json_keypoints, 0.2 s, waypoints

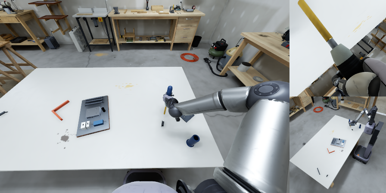R 562 -185 925, 71 -62 -33, 55 79 -29, 0, tips 14 55 98, 17 60 105, 4 32 102, -10 44 101. Base. Head 0 50. Camera 129 -2 1435, 65 0 -76, 0 -100 0
{"arm": {"points": [476.5, -111.0, 964.6, 556.7, -193.0, 928.0, 567.6, -177.3, 922.1], "thumb": [14.0, 54.5, 98.3], "index": [17.0, 60.3, 104.7], "middle": [4.1, 32.4, 101.6], "ring": [-10.3, 44.5, 100.8]}, "base": [0.0, 0.0, 0.000], "head": [-0.001, 0.866]}

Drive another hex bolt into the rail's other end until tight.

{"arm": {"points": [523.8, -137.1, 962.3, 566.8, -239.8, 916.4, 582.1, -228.6, 910.0], "thumb": [17.0, 71.0, 87.6], "index": [17.2, 52.4, 102.8], "middle": [5.1, 28.2, 99.4], "ring": [-10.3, 44.3, 101.4]}, "base": [0.2, -0.3, 0.000]}
